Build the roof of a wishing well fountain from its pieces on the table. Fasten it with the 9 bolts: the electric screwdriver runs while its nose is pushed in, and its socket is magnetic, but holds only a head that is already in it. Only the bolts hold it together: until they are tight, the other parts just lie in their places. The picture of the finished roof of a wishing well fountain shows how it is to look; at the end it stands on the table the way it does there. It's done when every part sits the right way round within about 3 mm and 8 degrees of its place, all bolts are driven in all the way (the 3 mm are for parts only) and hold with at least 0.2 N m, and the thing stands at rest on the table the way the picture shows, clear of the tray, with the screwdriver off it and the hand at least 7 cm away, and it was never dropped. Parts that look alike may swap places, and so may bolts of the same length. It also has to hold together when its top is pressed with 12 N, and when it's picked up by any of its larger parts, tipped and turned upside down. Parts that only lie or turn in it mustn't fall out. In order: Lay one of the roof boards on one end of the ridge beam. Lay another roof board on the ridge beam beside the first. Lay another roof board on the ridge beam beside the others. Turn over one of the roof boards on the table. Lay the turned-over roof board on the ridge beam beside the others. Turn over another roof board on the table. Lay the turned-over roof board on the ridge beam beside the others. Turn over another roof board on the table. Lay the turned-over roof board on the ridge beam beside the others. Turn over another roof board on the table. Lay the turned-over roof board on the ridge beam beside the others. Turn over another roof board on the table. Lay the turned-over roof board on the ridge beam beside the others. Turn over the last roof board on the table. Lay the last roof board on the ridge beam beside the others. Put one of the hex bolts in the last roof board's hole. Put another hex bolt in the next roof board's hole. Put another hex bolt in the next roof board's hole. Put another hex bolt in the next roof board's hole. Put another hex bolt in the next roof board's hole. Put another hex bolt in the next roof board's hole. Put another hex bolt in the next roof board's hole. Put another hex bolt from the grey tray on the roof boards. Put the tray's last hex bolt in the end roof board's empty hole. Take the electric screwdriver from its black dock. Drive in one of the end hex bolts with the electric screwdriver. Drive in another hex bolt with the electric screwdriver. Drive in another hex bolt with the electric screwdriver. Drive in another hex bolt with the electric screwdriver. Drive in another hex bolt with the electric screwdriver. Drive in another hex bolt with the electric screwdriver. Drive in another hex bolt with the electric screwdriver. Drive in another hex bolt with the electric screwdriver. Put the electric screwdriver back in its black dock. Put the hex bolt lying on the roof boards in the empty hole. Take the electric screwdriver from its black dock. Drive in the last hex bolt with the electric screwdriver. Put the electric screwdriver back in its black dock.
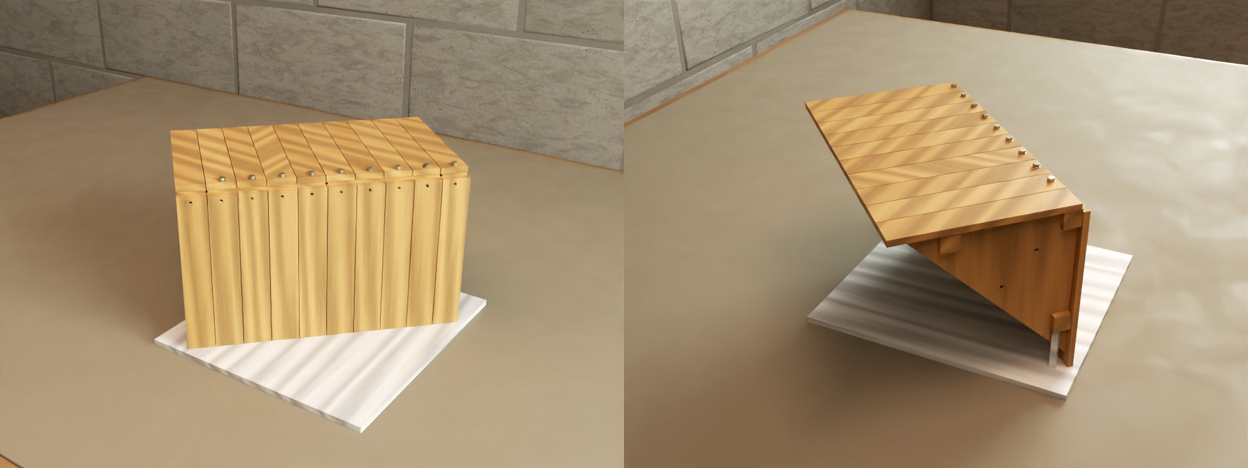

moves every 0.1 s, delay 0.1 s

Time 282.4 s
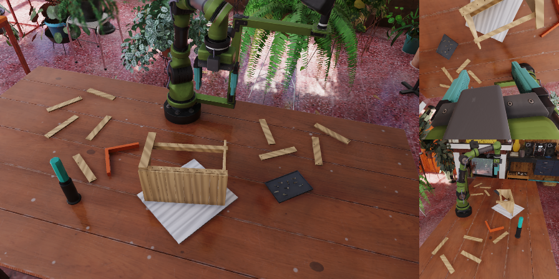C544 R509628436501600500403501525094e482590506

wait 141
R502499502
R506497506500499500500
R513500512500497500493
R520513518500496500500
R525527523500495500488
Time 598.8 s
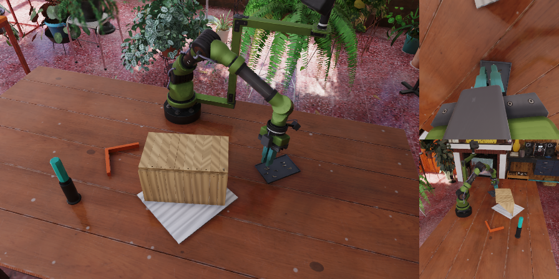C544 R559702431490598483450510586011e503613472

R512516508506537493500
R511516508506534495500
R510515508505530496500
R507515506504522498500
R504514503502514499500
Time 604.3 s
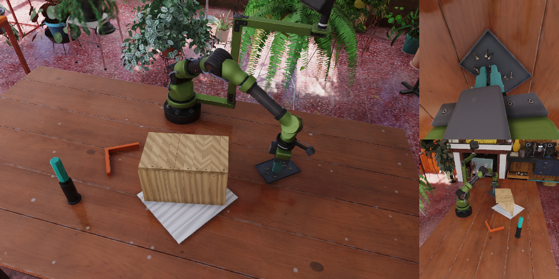C544 R572717435495600502520499598011e514626467

R505508499
R500505499
hold
hold
R500502500500500500489
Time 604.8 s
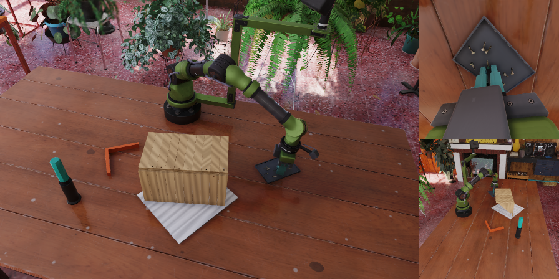C544 R574719435495600501520500598011e515628467

hold
hold
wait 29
R499501501
R499493501499493501500
R499480500498484502500
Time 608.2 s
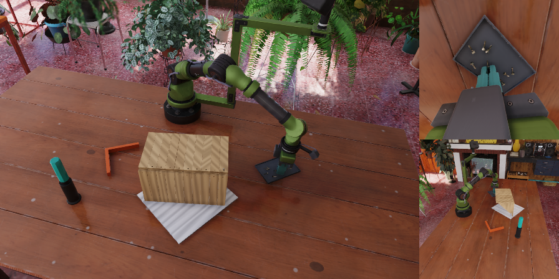C544 R574718435495600500517501599006e515627467

R498469498496475503500
R495465497494469504500
R492466495494465505500
R488470493494464507500
R486475492494463508500e487484508
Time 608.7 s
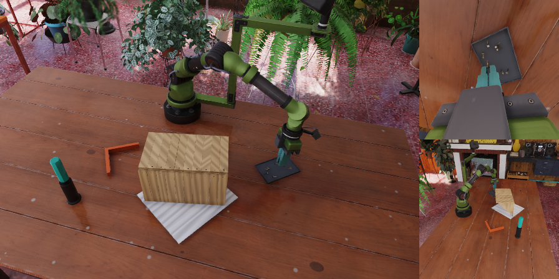C544 R572702433492599487466509594006e511617473

R485477492495463509500
R484478492495464511500
R484480491495464513500
R484482490496465514500
R483484490496465515500
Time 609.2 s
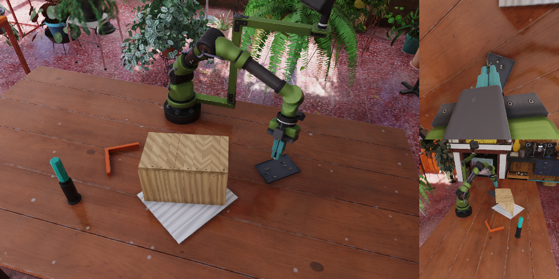C544 R563691428488595470413505549006e504609478

R482485490496465516500
R482485490497466517500
R481484490497467518500
R481484490497468520500
R481485490497468521500e489492508
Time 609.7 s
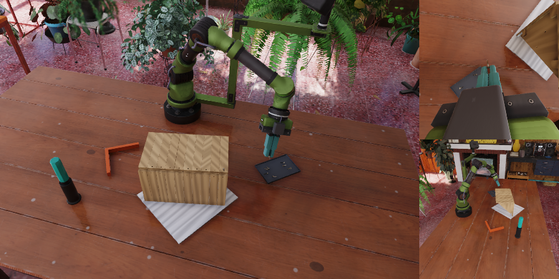C544 R554682422485587453404477488006e499602483

R480486490498469522500
R480487491498470523500
R481489491498470524500
R480490490499471525500
R479489490499473526500
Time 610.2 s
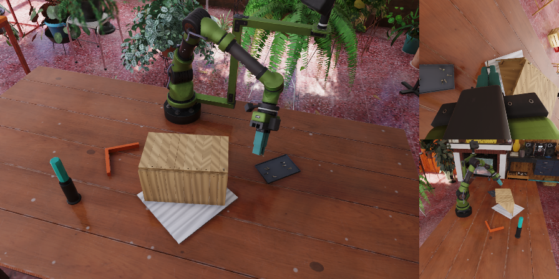C544 R542675415482576437449438440006e493598488

R479489490499474527500
R479490490499474528500
R479492489500475529500
R479493490500476530500
R478494490500477531500
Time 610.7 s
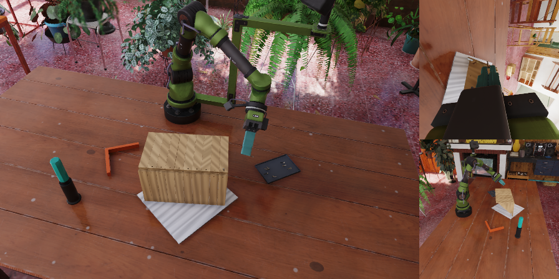C544 R531670409479562425518427434006e490595493

R477494489500478531500
R477495489500480532500
R478496489500481533500
R478496490501482533500
R478496490501483533500
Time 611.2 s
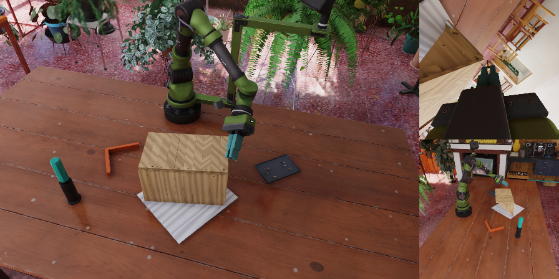C544 R519667402476547415578457455006e488594495

R480498490501486531500
R482500491500488528500
R486502494500491522500
R491504496500495515500
R495506498500498508500
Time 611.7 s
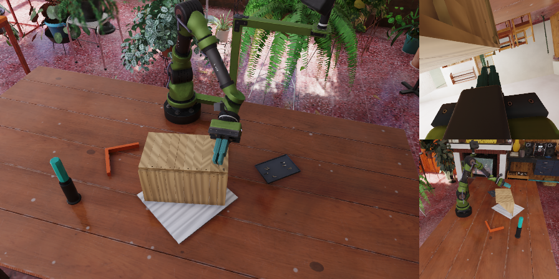C544 R511667398476535409596496472006e488595494

R498508500
R500506501
hold
hold
R500500500501499500500
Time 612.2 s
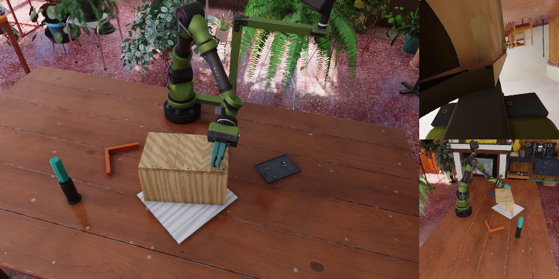C544 R510669398475533409596500473006e489595492

hold
R499500500500500500500
hold
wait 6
R500500499
hold
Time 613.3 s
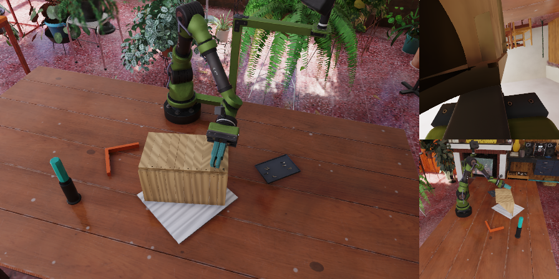C544 R510669398476534409597500474006e489595492

hold
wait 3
R500501500
R500503500
R500504501
R500503501
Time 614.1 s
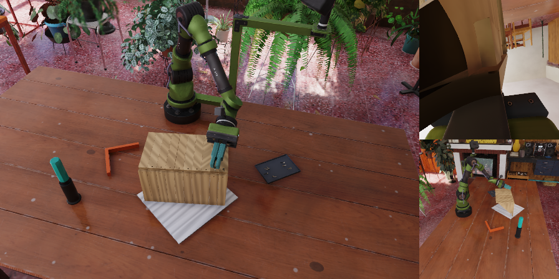C544 R510670398476534409597500474006e489595492

hold
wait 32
R500501500
R500502500500500500514
R500502500500500500505
hold
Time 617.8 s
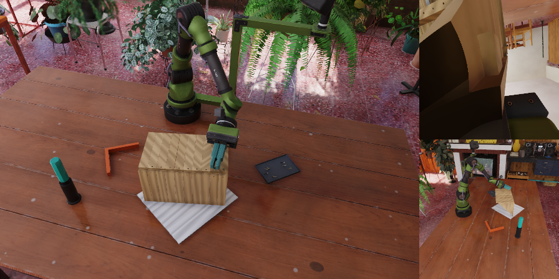C544 R510671398475534409597500474006e489596491

hold
R501499500
R505493503501500498500
R512486506504501496500
R524488512508503492500
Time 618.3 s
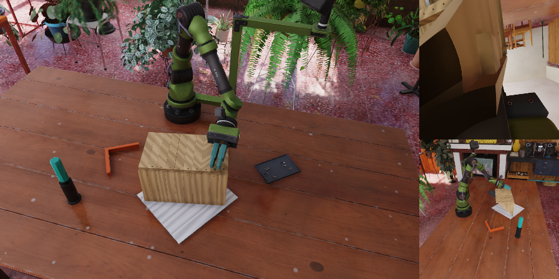C544 R511669399476536410596499474011e488594494

R538495519512504488500
R546502523514504486500
R547508525515505486500
R547512526516507486500
R546513526517508485500e509508485
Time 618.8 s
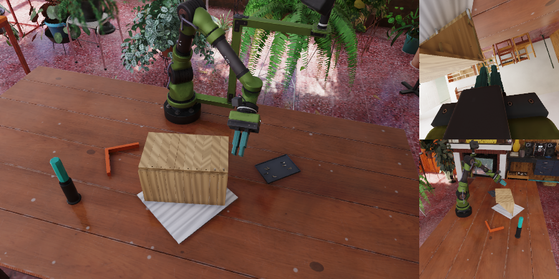C544 R532669411480562424592486464011e492595495

R546517526518508485500
R544520526518509486500
R545523527518510487500
R544526527519511487500
R544528526519511488500
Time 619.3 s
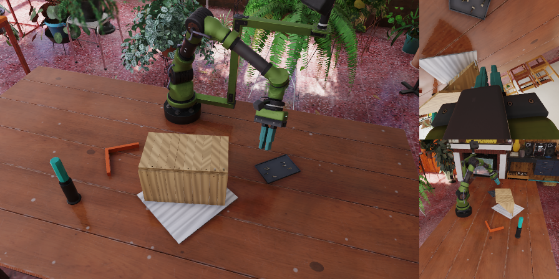C544 R557680427487587453580481443011e500602484

R542529524519512489500
R539529522519511490500
R535529520518511491500
R531530518515509493500
R525531516512508495500
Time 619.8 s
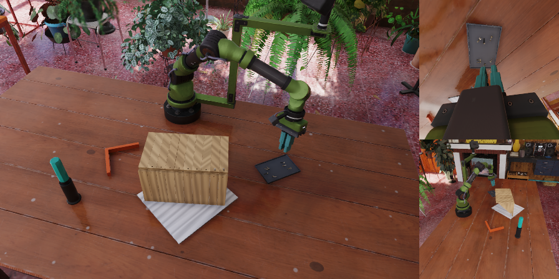C544 R577695441497599489563494422011e511617473

R517532512509505496500
R509532506505503498500
R504529502
R501523500
R499513500500500499500
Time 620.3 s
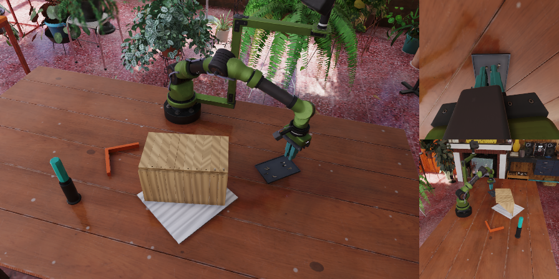C544 R584712445499600501557501418011e516626469

R499505500
hold
hold
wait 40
R499501499
R493503495
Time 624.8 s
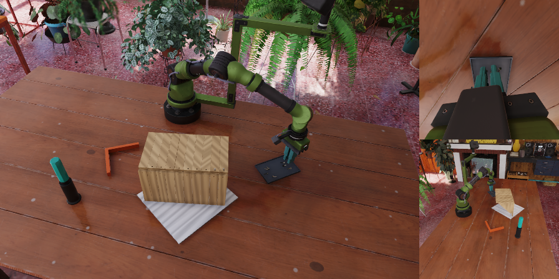C544 R583714445500600501557501418011e516626468

R486505491
R484506489
R485508491
R490509494e493504493
R496509498
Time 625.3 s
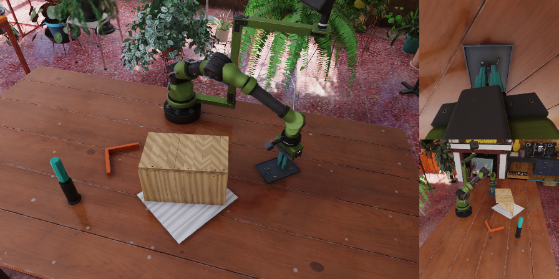C544 R576718440500600501557501418011e511626465

R500506500
hold
hold
R500500500500500500489
hold
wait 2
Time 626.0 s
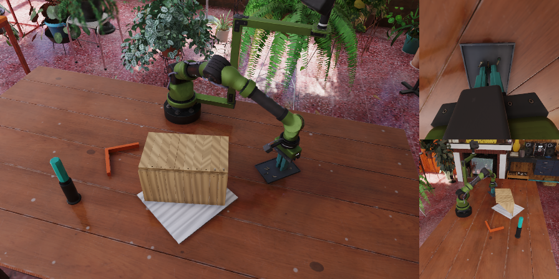C544 R576719440500600501557501418006e511627465

hold
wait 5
R499497500
R497492499
R497495499
R498504499500500500515
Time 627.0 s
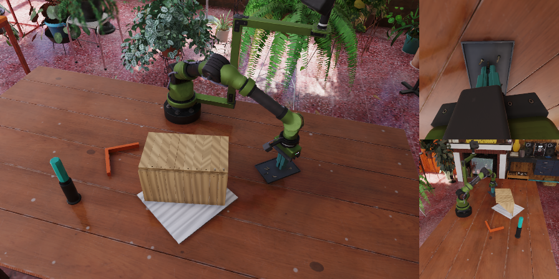C544 R576717440500600501557500418006e510626465

R499507500500500500508
hold
hold
hold
hold
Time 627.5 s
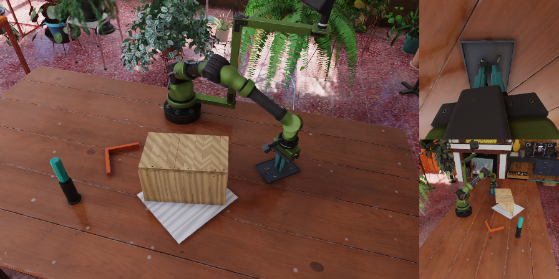C544 R575719440500600501557500418014e510627465

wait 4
R502495501
R505487503501500500500
R511483507501500498503
R517484511502500497500
R517492512502500497500
R511503508
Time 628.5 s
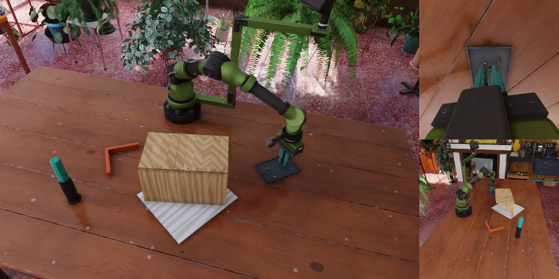C544 R581712444503600503557501418014e512625467

R505507504501500499497
R502504501
hold
hold
hold
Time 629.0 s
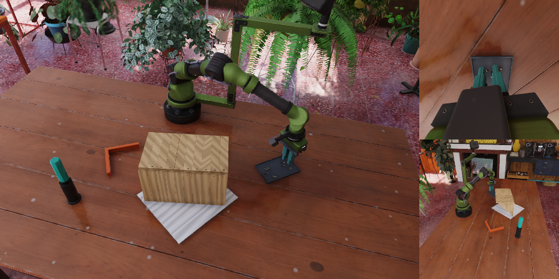C544 R583714445504600504557501418012e513626466

hold
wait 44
R496502498500503500500
R489504493500507500500
R485506489499509500500
R484507489499510500500
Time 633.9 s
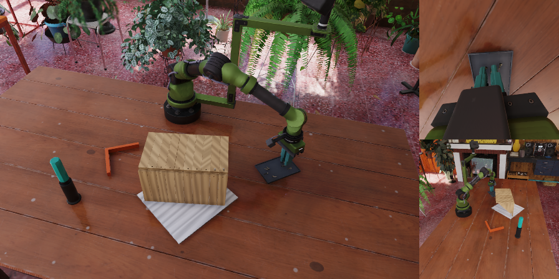C544 R579715443505600503550501413012e510625465

R486508492500508500500
R492510495
R498509498500501500500
hold
hold
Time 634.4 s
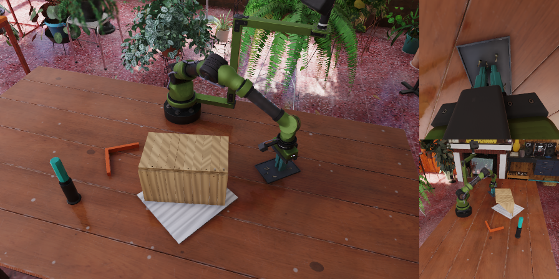C544 R575719440505600503543500410012e509626464

hold
R500502501500500500488
hold
hold
hold
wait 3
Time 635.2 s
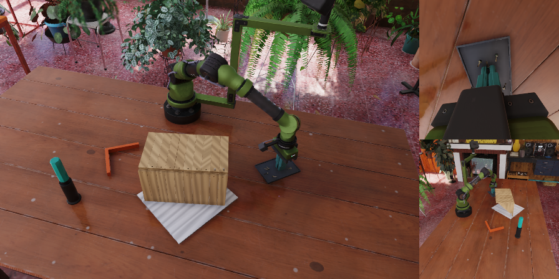C544 R575719440505600503543500410005e509626464

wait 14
R500501500
R496492499499499501500
R491480496497497502500
R483468490492494503500
R475462486488491505500
R469461483485490507500
R465462482484489508500
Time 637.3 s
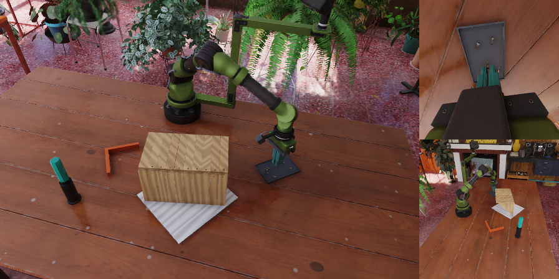C544 R567705435501599489552490415005e502612472

R464462482483488509500
R465461482483488510500
R464461481484489511500
R462462480484489512500
R461464478483489513500
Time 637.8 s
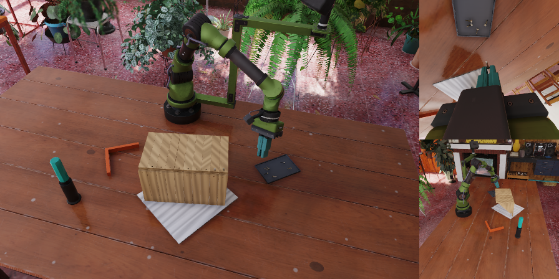C544 R548684424491590457572476435005e492598487

R460466478483489514500
R459468478483490516500
R457470477483491517500
R456472477483491517500
R456474478484491517500
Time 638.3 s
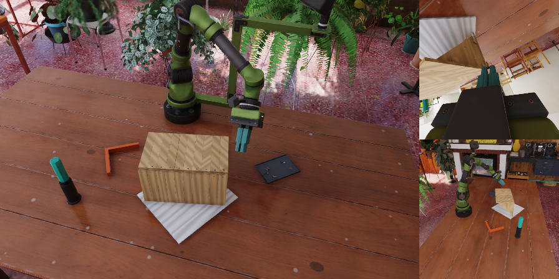C544 R526666410482567428589480459005e485592500

R458479479485493517500
R462485481486494516500
R469494485488496514500
R477503489491497511500
R486509493494498507500
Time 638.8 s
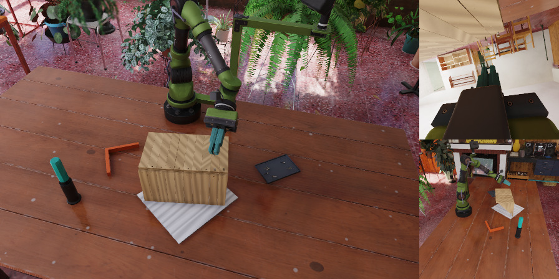C544 R506659399476539411596496473005e483591501

R493512496497499503500
R498511499
R500510500
R501510500
R500509500
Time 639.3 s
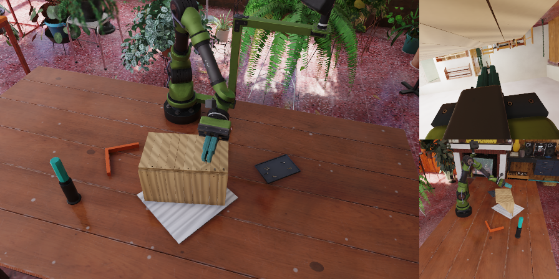C544 R503664398476534409597499474005e484593497

R500509500
R500509500
R500508501
R500508501e498503492
R500506500
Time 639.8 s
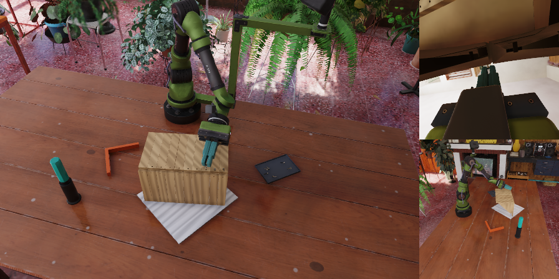C544 R503669398476534409597499474005e485594493

hold
hold
hold
R500500500
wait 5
R500500501
hold
hold
hold
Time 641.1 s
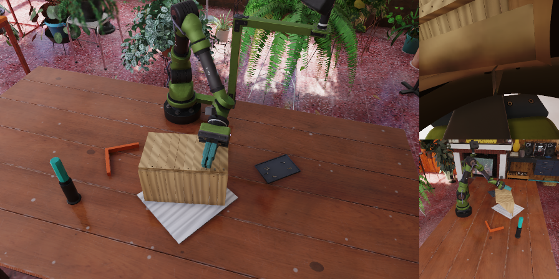C544 R503670398476534409597499474005e484594493

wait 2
R500502500
R500504500
R500504501
hold
R500501500
R500501500500500501500
